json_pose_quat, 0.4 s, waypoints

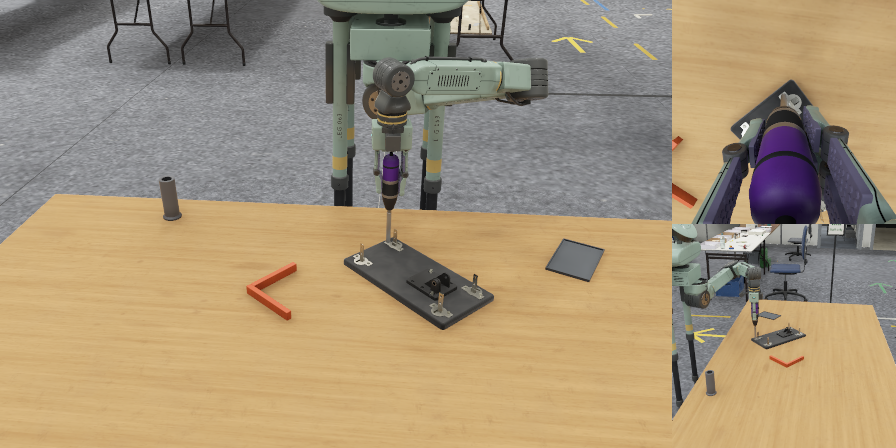R 551 15 165, 0 0 -100, -10 100 0, 36. Base. Camera 1822 23 788, -86 -9 -50, -10 100 -1
{"arm": {"position": [0.551, 0.015, 0.165], "rotation": [0.002, -0.049, 0.999, 0.002], "gripper": 0.036}, "base": [0.000, 0.000, 0.000]}

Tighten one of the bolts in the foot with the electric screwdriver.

{"arm": {"position": [0.550, 0.015, 0.169], "rotation": [0.000, -0.049, 0.999, 0.002], "gripper": 0.020}}
